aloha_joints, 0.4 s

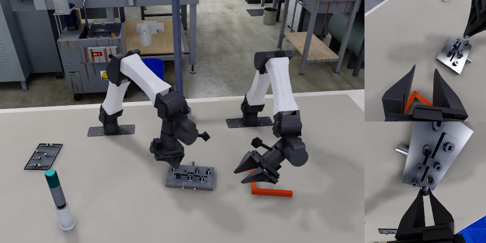R joints 38 29 79 74 101 107, 371 -43 67, 10 -17 -98, 93 37 3, 15. L joints -2 22 109 34 42 110, 466 160 89, 21 -73 -65, -97 -26 -1, 45. Camera 1211 -80 847, -81 6 -58, 8 100 -1
[-0.034, 0.380, 1.894, 0.594, 0.742, 1.917, 0.61, 0.671, 0.503, 1.385, 1.284, 1.767, 1.864, 0.21]

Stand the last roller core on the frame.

[-0.034, 0.380, 1.894, 0.594, 0.742, 1.917, 0.61, 0.762, 0.578, 1.317, 1.319, 1.762, 1.966, 0.16]
